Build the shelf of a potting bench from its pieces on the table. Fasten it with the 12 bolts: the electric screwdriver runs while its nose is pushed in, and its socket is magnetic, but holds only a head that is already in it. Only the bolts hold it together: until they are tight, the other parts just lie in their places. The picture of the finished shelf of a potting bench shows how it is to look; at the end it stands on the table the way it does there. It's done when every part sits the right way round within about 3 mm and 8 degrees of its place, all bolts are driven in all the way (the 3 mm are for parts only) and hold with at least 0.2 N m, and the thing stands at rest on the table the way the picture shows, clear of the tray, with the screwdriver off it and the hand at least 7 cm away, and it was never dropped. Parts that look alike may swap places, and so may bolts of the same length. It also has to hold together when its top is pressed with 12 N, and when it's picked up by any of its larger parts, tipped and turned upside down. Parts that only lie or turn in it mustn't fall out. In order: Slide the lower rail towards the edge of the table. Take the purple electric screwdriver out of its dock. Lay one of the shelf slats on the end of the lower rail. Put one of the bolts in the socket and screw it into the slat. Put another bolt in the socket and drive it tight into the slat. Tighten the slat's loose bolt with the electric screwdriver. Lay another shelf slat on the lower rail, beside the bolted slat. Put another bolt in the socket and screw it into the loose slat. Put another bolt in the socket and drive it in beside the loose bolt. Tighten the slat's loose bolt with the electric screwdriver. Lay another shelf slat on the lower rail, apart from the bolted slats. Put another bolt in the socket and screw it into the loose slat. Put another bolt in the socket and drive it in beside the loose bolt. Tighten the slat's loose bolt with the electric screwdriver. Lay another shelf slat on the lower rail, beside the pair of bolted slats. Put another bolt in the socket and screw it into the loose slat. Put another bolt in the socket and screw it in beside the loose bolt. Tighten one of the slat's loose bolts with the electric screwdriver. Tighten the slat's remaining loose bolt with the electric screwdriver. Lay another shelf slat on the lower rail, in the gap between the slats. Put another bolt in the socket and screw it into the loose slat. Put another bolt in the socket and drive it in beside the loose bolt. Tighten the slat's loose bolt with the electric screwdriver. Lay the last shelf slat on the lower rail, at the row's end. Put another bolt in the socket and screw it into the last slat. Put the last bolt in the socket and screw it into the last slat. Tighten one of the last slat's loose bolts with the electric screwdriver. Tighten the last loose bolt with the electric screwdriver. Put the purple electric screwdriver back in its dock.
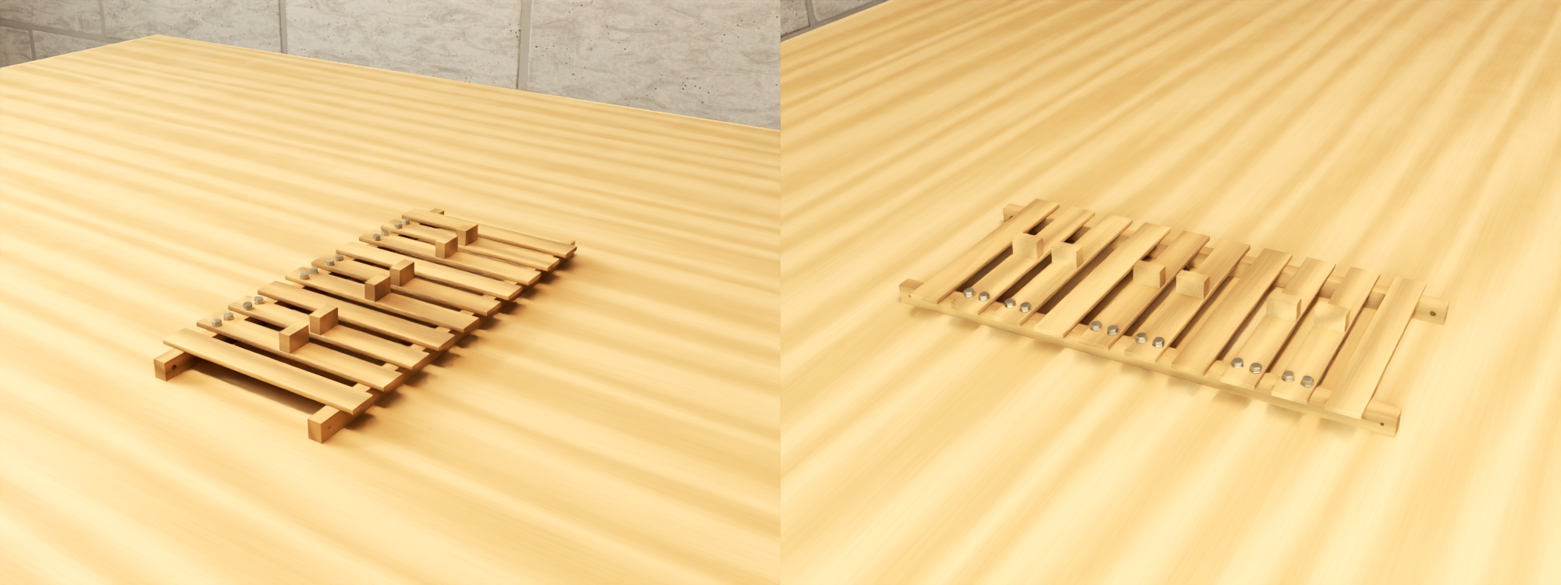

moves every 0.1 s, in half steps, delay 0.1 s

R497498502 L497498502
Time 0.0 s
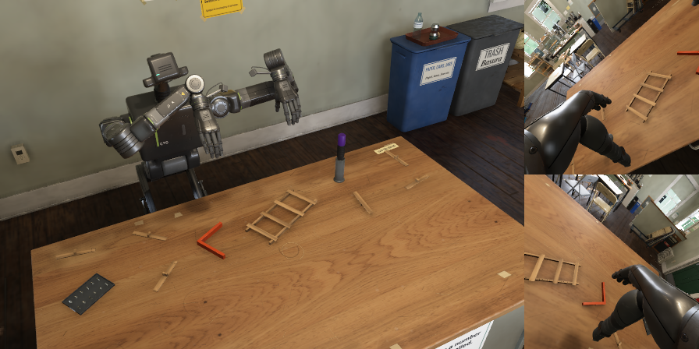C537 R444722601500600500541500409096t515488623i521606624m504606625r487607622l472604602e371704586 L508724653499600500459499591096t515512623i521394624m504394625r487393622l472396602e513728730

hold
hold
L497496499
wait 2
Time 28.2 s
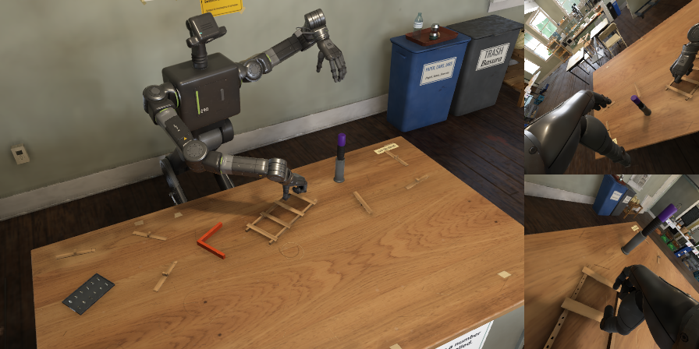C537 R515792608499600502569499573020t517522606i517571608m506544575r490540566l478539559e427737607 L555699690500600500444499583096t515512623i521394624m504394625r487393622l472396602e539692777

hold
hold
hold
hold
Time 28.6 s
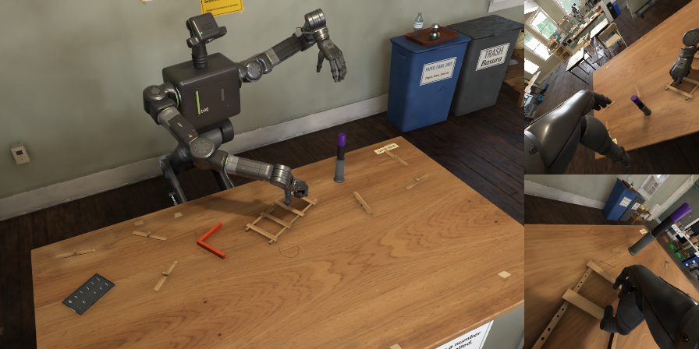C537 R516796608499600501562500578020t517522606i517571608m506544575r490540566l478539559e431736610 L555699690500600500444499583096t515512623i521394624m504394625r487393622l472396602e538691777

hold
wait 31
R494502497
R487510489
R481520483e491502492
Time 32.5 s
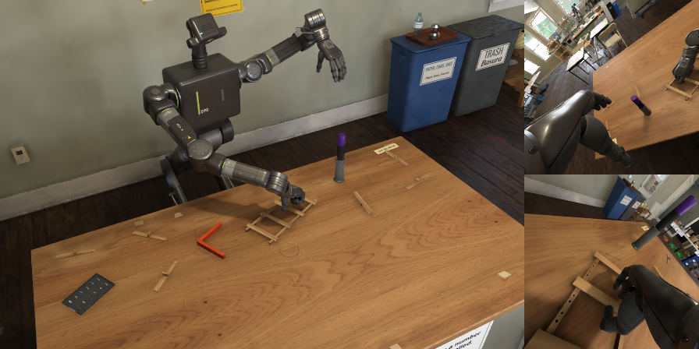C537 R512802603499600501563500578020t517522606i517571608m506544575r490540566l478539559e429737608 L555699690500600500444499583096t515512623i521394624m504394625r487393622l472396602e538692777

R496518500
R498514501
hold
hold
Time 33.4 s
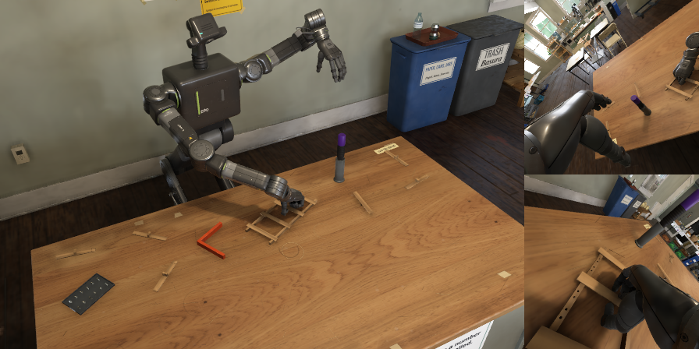C537 R512805603499600501563500578010t517529606i518564608m506544575r490540566l478539559e430739610 L555699690500600500444499583096t515512623i521394624m504394625r487393622l472396602e538692777

Rt500502499i500498498r500500497l501500497
Rm500500497r500500497
Rm500500497r500500497l501501497
Rt500503499i500497500m500500497r500500497
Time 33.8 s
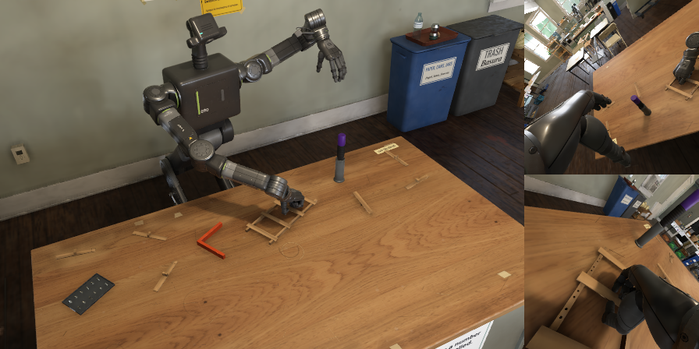C537 R512805603499600501563500578008t517531605i518563606m506544571r490540563l479539557e430739610 L555699690500600500444499583096t515512623i521394624m504394625r487393622l472396602e538692777

Rm500500497l500501498
Rm500500497r500500497l500500498
Rt501504499i501497499m500500497l500500498
Ri501496499m500500497r500501497l500501498
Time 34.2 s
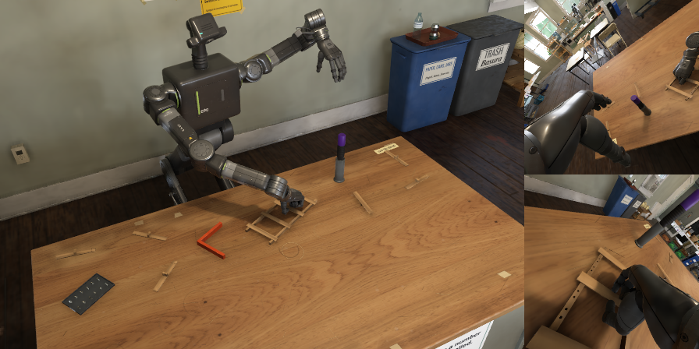C537 R512805603499600501563500578006t517532605i518562607m506544567r490540559l479540554e430739610 L555699690500600500444499583096t515512623i521394624m504394625r487393622l472396602e538692777

R498494501m500500497l500501498
R497490502r500501498
R497484502t500504499i500496499m500501498r500501499l500501499
R498482501
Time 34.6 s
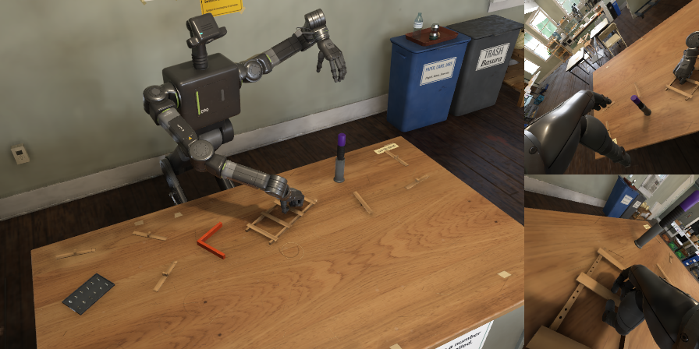C537 R512804603499600501563500578005t518532606i518561607m506544564r490541557l478541552e430739609 L555699690500600500444499583096t515512623i521394624m504394625r487393622l472396602e538692777

R498484501m500501500r500501500
Rm500500502l501499501
Rr500501501
hold
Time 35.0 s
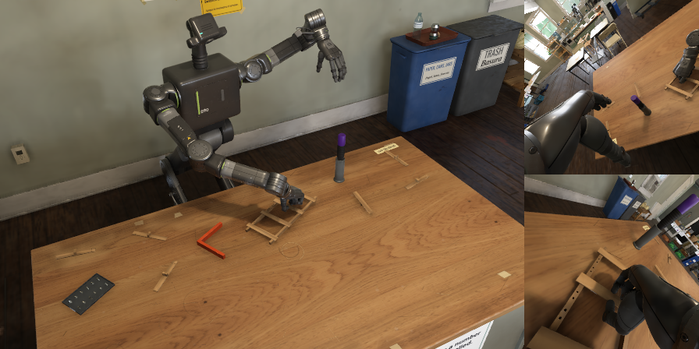C537 R512802603499600500563500578006t517532606i518561607m506545564r490542557l478541552e429738608 L555699690500600500444499583096t515512623i521394624m504394625r487393622l472396602e538692777

Rl500500501
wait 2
R493496511
R487496526
R479498547500502500500e456508472
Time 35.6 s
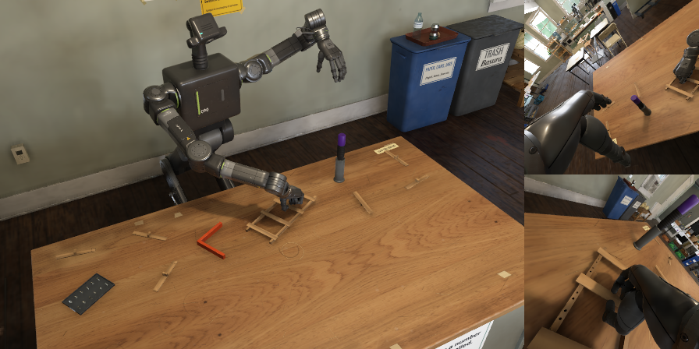C537 R511802604499600500563500578006t517532606i518561607m506545565r490543558l478541553e428738608 L555699690500600500444499583096t515512623i521394624m504394625r487393622l472396602e538692777

R472498567502504499500
R468498576502512499500
R467496575500522500500i501496498
R463496561500530500500e442496471
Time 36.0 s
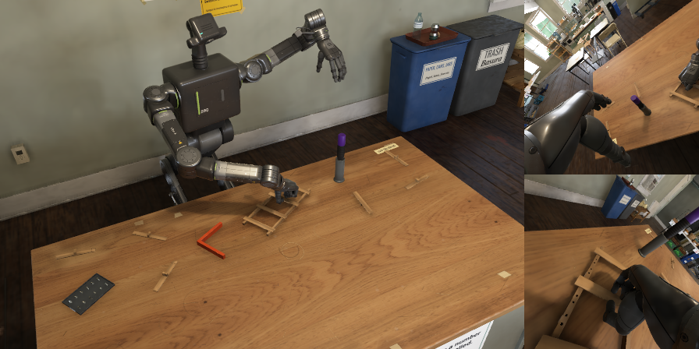C537 R506802617499600501567500574006t517532606i518561608m506545565r490543558l478541553e418740602 L555699690500600500444499583096t515512623i521394624m504394625r487393622l472396602e538692777

R457494546502534499500
R448496530502536499500
R442498527502536499500t502505499i501495498
R447500519502530499500m500500499r499500499l500501499
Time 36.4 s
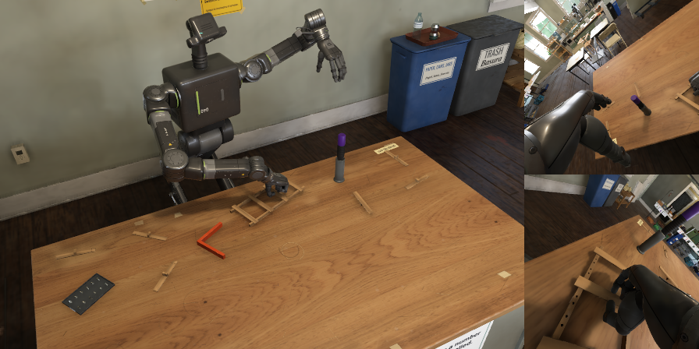C537 R497802626500600500582500557006t517532606i518561608m506545565r490543558l478541553e406739596 L555699690500600500444499583096t515512623i521394624m504394625r487393622l472396602e538692777

R457502513502522499500m500500498
R476510507501512502500t501504498r500500498
R490516503i500495497
R498514501
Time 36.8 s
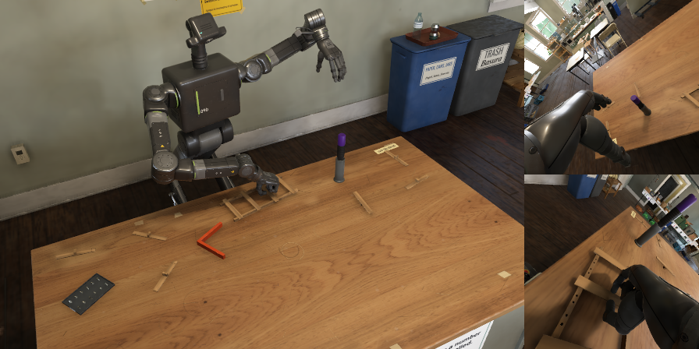C537 R490803628500600501589500546005t517533606i519561608m506545563r490543557l478542552e397739594 L555699690500600500444499583096t515512623i521394624m504394625r487393622l472396602e539692777

Rt501503499m500500501r500500501
hold
Rt502504499
Rr500500499
Rm500500499l500500499
hold
Rr499501499
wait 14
Rt502504500
hold
hold
hold
Rt502503499m500500501r500500501l501500501
Rr500499502l501499501
Rm500500502
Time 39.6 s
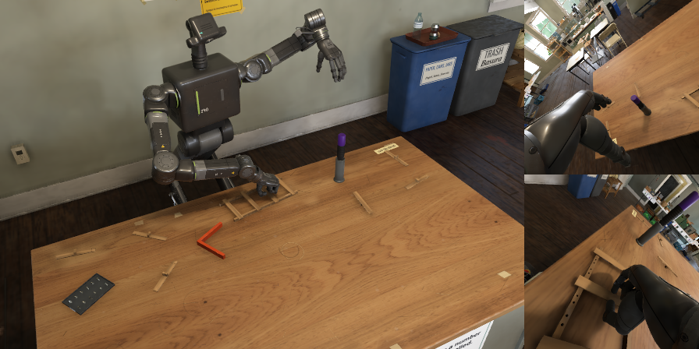C537 R490804628499600501589500546006t517532606i518561608m506545563r489543556l478542551e397740594 L555699690500600500444499583096t515512623i521394624m504394625r487393622l472396602e539692777

Rl501499501
hold
hold
Rt501503500
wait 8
Lt501500500i500499500
Lt520488503i501493497m500496500r500499500
Lt550458495i502483492m500486497r499491497l499498499
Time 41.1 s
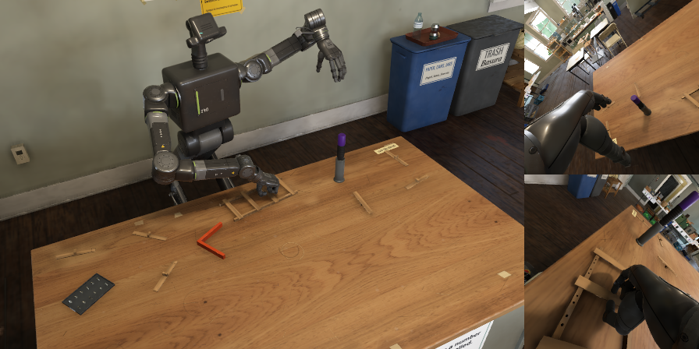C537 R490804628499600501589500546006t517532606i518561607m506545565r490542558l479541552e397740594 L555699690500600500444499583096t516512623i521394624m504394625r487393622l472396602e539692777

Lt559428477i504468479m500466488r498484494l495492495
Lt535411458i505470478m500466485r496470483l491486489
Lt495421455m501471482l490485486
Lt478451471i502491491r497485488l493490490
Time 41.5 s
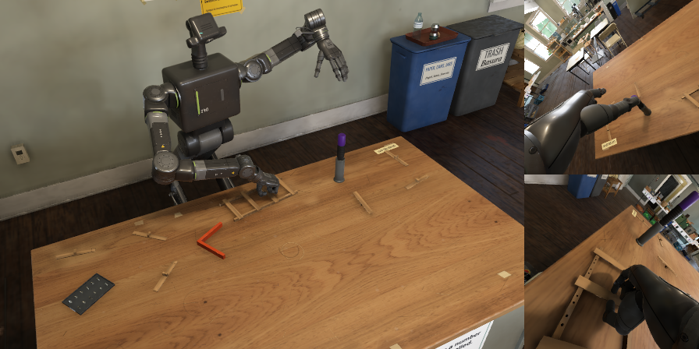C537 R490804628499600501589500546006t517532606i518561607m506545565r490542558l479541552e397740594 L555699690500600500444499583054t581431594i525365606m504359613r485369611l465386595e538692777

Lt480479488i501495495m500491491r499494494
Lt490493498i500496496r499495494l498497496
Lt495498499i500497496r499495494l499498497
Li500497496l499498497
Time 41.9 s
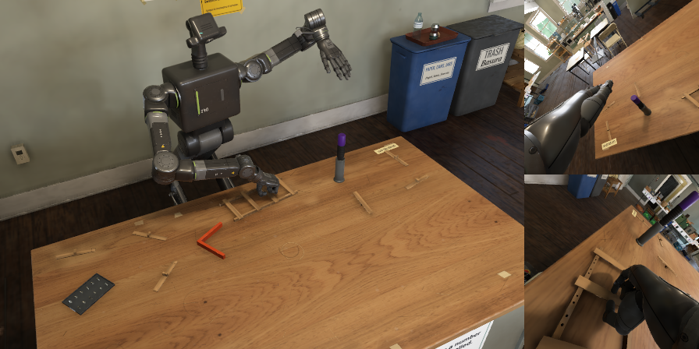C537 R490804628499600501589500546006t517532606i518561607m506545565r490542558l479541552e397740594 L555699690500600500444499583029t557397575i527359600m504347602r483358601l460379588e539692777

L498498497i500496495r500498498l500498497
L503498494497498499500i500497496
L509500488495498499500
L518502480491496501500i501498497
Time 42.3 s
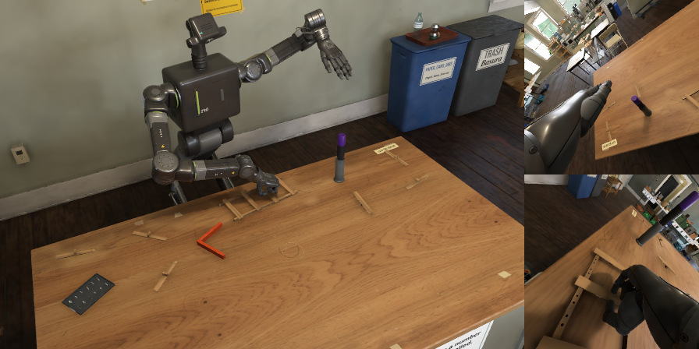C537 R490804628499600501589500546006t517532606i518561607m506545565r490542558l479541552e397740594 L556699689500600499444501583029t555396574i526358599m504347602r482355597l461380588e538691777

L526504473488494500500i501497496e502504499
L536506467485492497500
L542508462480490498500e503508498
L552508458477488497500i500498498
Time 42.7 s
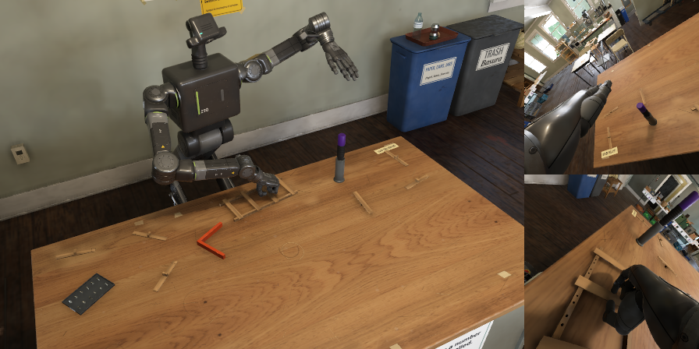C537 R490804628499600501589500546006t517532606i518561608m506545565r490542558l479541552e397740594 L562700684501600491440508580029t555396574i527358599m504346602r482355597l461379588e539692776

L558510457476488495500i500497496e503508498
L563514454473488493500i500498497e505512497
L571516454472488491500i500498497e503512498
Re502496499 L574518457471490489500e505514497
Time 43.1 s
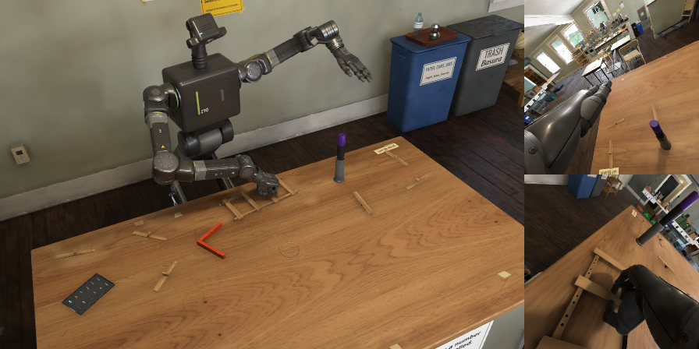C537 R490804628499600501589500546006t517532606i518561608m506545565r490542558l479541552e397740594 L574703674505597474435522572029t555396574i527357598m504346602r482355597l461379588e540693776

L576524460470490488500e507516496
L576526463469492486500i500498498e505516497
L573530467469494483500e505516497
L569536471471498482500i500498497e507516496
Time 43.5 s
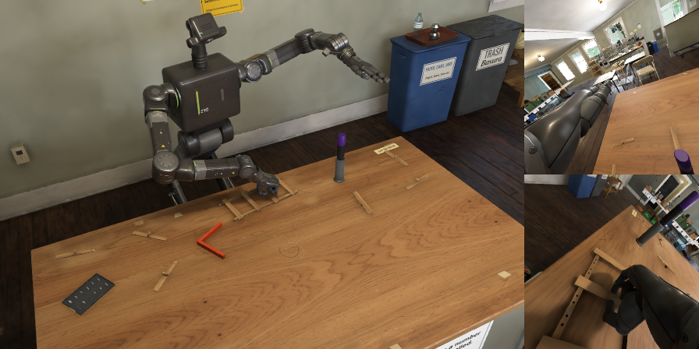C537 R490804628499600501589500546006t517532606i518561607m506545565r490542558l479541552e397740594 L590708666514589456433541562030t555396574i527357598m504346602r482355597l461379588e540694775

L560536477472502479500i500498497e505514497
L550546483475506480500i500500499e505514497
L537552488477512481500i500501501e504514495
L527552494479516480500
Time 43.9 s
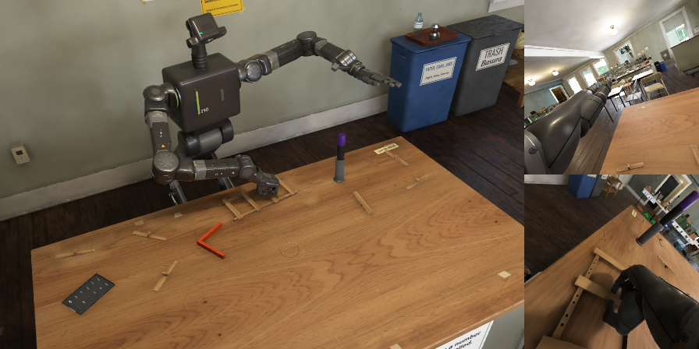C537 R490804628499600501589500546006t517532606i518561608m506545565r490542558l479541552e397740594 L602716662524577441441560554030t555396574i527356595m504346602r482355597l461379588e542697774

L511562498482522481500
L495552499484530472500e505516497
L481538495488538456500
L463516484490544432500
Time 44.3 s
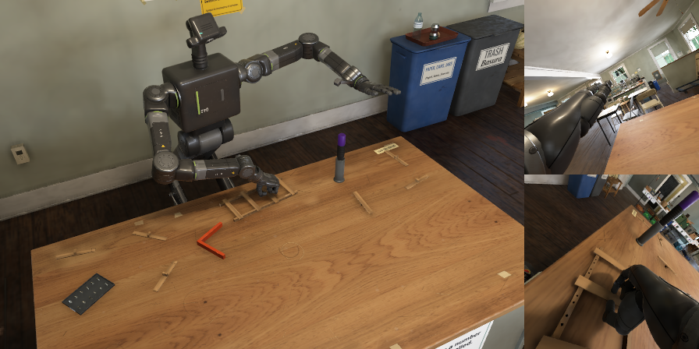C537 R490804628499600501589500546006t517532606i518561608m506545565r490542558l479541552e397740594 L604726661525565428462574555030t555396574i527356597m504346602r482355597l461379588e542700773

L452506481491546413500
L444506484491548406500
L438520492492548407500
L434534501492546414500e503562489
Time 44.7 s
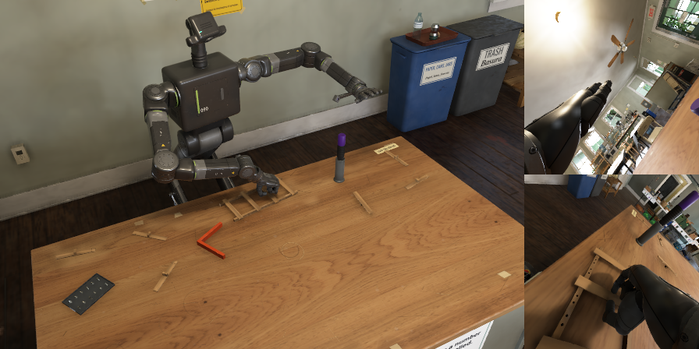C537 R490804628499600501589500546006t517532606i518561607m506545565r490542558l479541552e397739594 L595728657532544416526581553030t555396574i527356597m504346602r482355597l461379588e544710772

L433544511491544420500
L434556518493544428500e497558490
L437558523493542432500
L441566525495540443500e494552490
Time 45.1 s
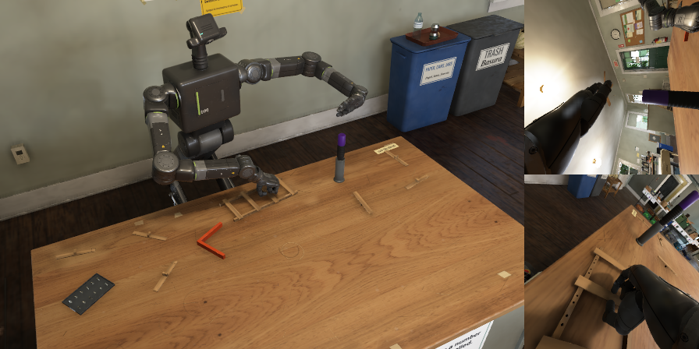C537 R490804628499600501589500546006t517532606i518561607m506545565r490542558l479541552e397740594 L582738660523524406577555533030t555396574i527356597m504346602r482355597l461379588e544721770

L445566529494538450500
L453564530496536458500e492546491
L458558531498532464500
L463552528499528470500e491534492
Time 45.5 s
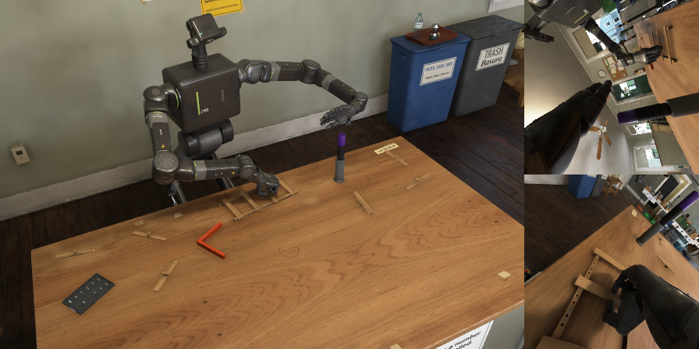C537 R490804628499600501589500546006t517532606i518561607m506545565r490542558l479541552e397740594 L572751665505516401596526509030t555396574i527356597m504346602r482355597l461379588e543730768

L468544525498524476500l499498497
L474536522499520482500
L481528518499516487500e496518498
L486516512499510491500
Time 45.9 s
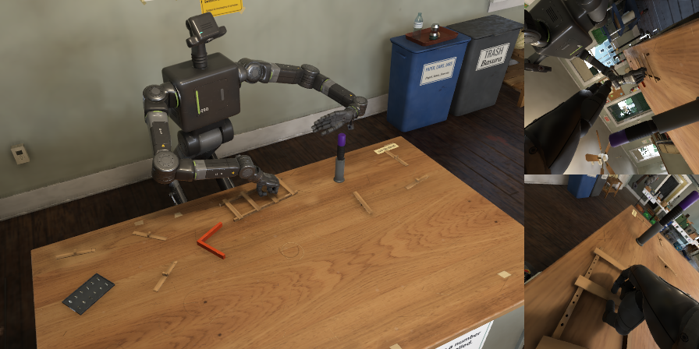C537 R490804628499600501589500546006t517532606i518561607m506545565r490542558l479541552e397739594 L565760671492515401599511494030t555396574i527356597m504346602r482355597l460379588e542735767

L491508505500506496500
hold
L497498499
hold
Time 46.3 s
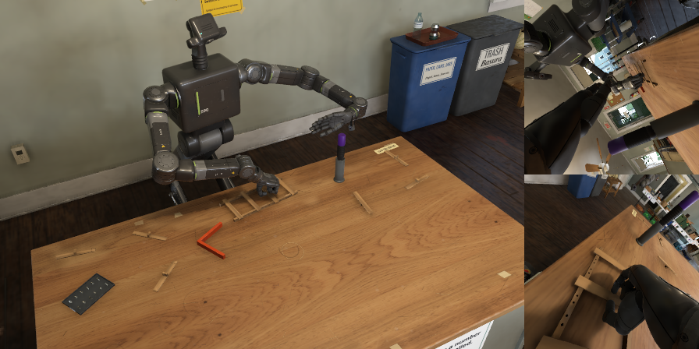C537 R490804628499600501589500546006t517532606i518561607m506545565r490542558l479541552e397740594 L564762672489515402599508490030t555396574i527356597m504346602r482355597l460379588e541737767

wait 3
Rt501502500i501497499 L500498496
Rt500501500i500499500 L506498483
Rt500499500i500501500 L512502465502498499500
Rt500498500i500501500 L517506446
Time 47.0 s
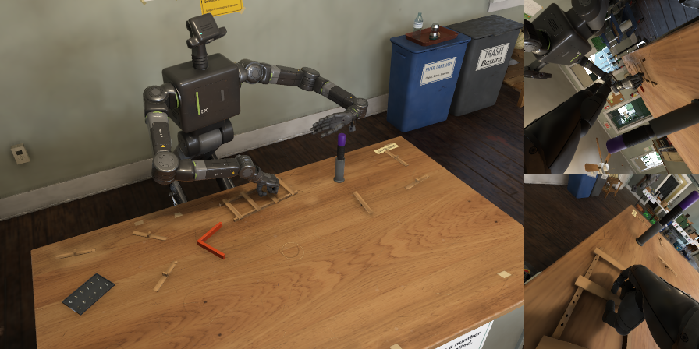C537 R490804628499600501589500546006t517532606i518561608m506545565r490542558l479541552e397740594 L565762670489515402599508490030t555396574i527356597m504346602r482355597l460379588e542738765

R498500501t500497501i500502500 L519510438
R498490501t500497501i500503500 L520508442
R498478501t500494501i499507500m500500502r500499502l500499501 L516504456500500500500
R498466501t500493500i499508500m500499505r500498503 L508500477
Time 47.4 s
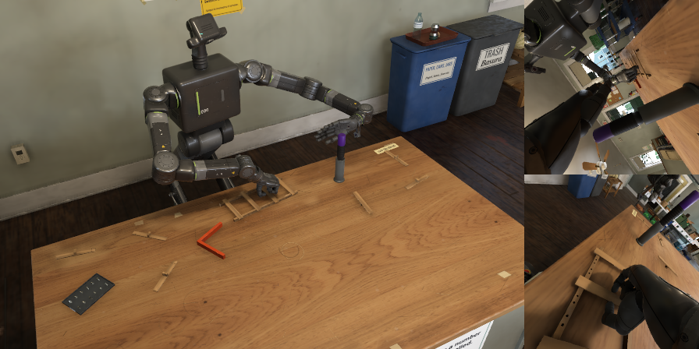C537 R490804628499600501589500546011t517529607i518564607m506545565r490542558l479541552e397740594 L569764659489515402599508490030t555396574i527356597m504346602r482355597l460379588e543745754

R499462503i499506500m500500506r501497504l500499505
R498464501m500500505r501498503
R499472498m500500504r500500502
R496484498m500499503r500500502l500500502
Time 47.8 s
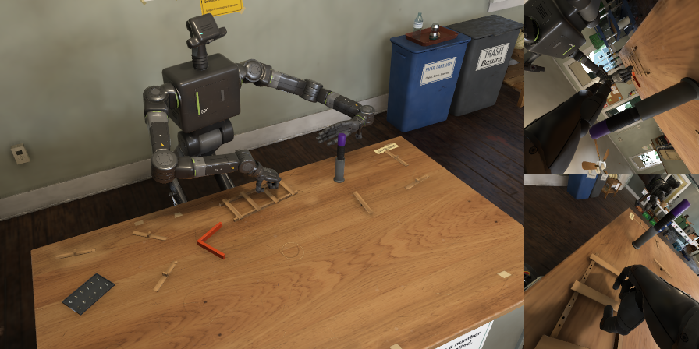C537 R490798628499600501589500546021t517522607i517571608m506544572r491539562l478539557e397737592 L570765657489515402599508490030t555396574i527356597m504346602r482355597l460379587e544746750

Rr500500502l500500502
R497498499r500500502
Rl501500501
Rr500501501
Rr500501501
Rr500501501
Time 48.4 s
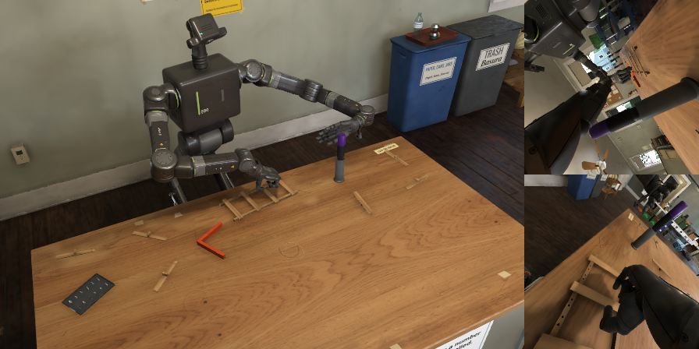C537 R490796628499600501589500546020t517522607i517571608m506543574r490540565l479539559e397736592 L570765657489515402599508491030t555396574i527356597m504346602r482355597l460379587e544746750

hold
hold
Ll500497497
hold
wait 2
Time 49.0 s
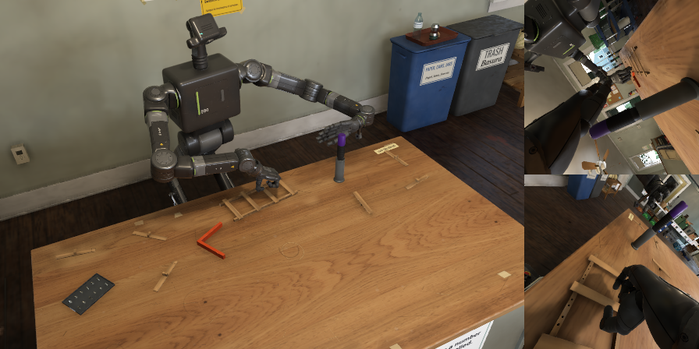C537 R490796628499600501589500546020t517522607i517571608m506543574r490540566l479539559e397736592 L570765657489515402599508491030t555396574i527356597m504346602r482355597l460376584e544746750

Ll500501500
Ll500501501
hold
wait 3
L499498494
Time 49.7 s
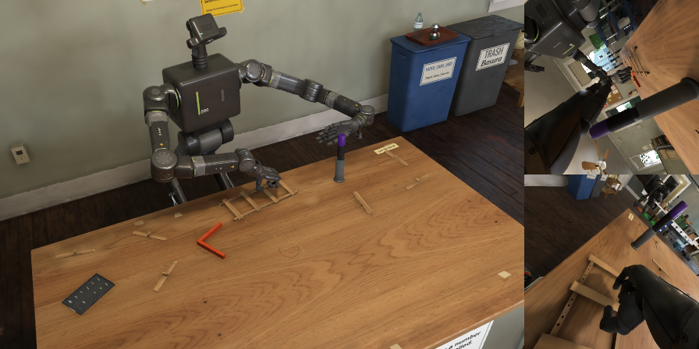C537 R490796628499600501589500546020t517522607i517571608m506543574r490540566l479539559e397736592 L570765657489515402599508491030t555396574i527356597m504346602r482355597l460377585e544746750

L502500483
L508502470
L513504462
L515504461
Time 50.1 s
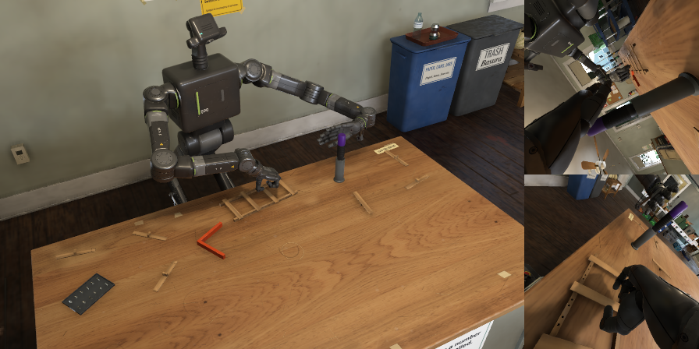C537 R490796628499600501589500546020t517522607i517571608m506543574r490540566l479539559e397736592 L572765653489515402599508490030t555396574i527356597m504346602r482355597l460377585e545747746

L511504468
L509502476
L507502480
L504498486
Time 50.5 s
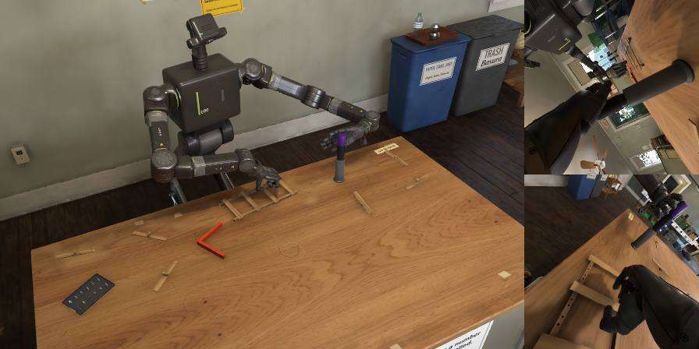C537 R490796628499600501589500546020t517522607i517571608m506543574r490540566l479539559e397736592 L574767647489515402599508490030t555396574i527356597m504346602r482355597l460377585e545748737

hold
L497498499
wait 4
Lt501500501i500507506m500503503
Lt504502502i498528516m500519514r501509508l500503503
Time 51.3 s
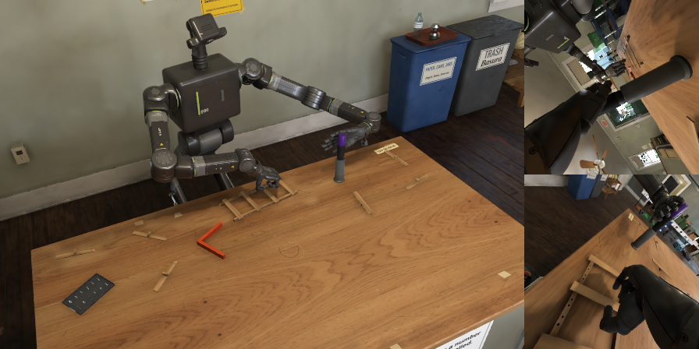C537 R490796628499600501589500546020t517522607i517571608m506543574r490540566l479539559e397736592 L575767645489515402599508491030t555396574i527357597m504346602r482355597l460377585e546747735

Lt507505503i497549513m501543517r502532517l503517511
Lt504504503i497548502m501556510r503550512l505536512
Li499532495m501547495r503554500l506543504
Lt504503501i500514496m500528492l505535495
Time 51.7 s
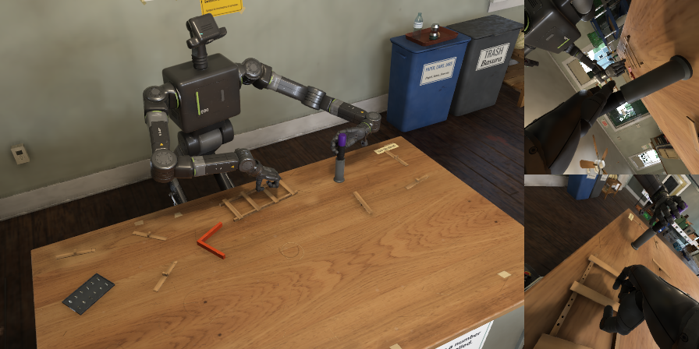C537 R490796628499600501589500546020t517522607i517571608m506543574r490540566l479539559e397736592 L575767645489515402599508491000t561400577i523409609m505398619r485397614l464403598e546747735

Lt504503500i500507498l503518495
Lt503503502i500505497r501505497l502511497
Lt501502502i500503498l502509496
Li500504497m500504498r500504498l503509496
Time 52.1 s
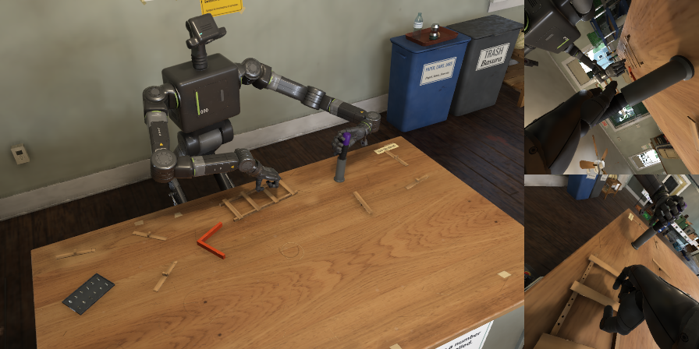C537 R490796628499600501589500546020t517522607i517571608m506543574r490540566l479539559e397736592 L575767645489515402599508491000t564403579i523419605m505416611r487421606l466427592e546747735

L498500501i499513493m500514492r500514492l502504499
L497500499502500499500i499513493m500514492l501500501
L495498499503500498500i499509495m500513491r501512491
L496498500502500496500i500498502m500511490r501510490
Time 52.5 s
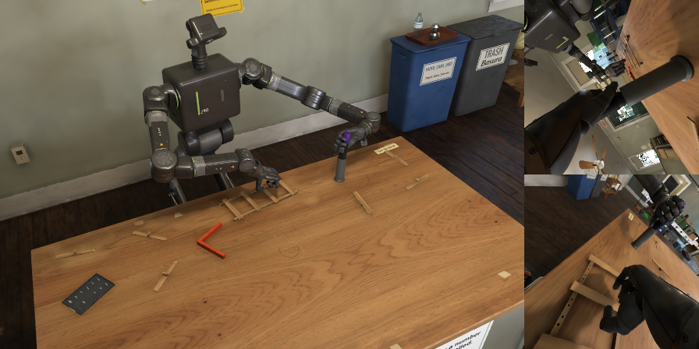C537 R490797628499600501589500546020t517522607i517571608m506543574r490540566l479539559e397736592 L574767645490516402599508491000t564404580i523429601m505429604r487434598l469432591e546748735

L497496502502502496500m500510490r501509490
L497496502503502498500i501500500r500504496l500502498
L496496500503502498500i500503498m500502498l500505496
L494498501503500498500i500504497m500502498r500502498
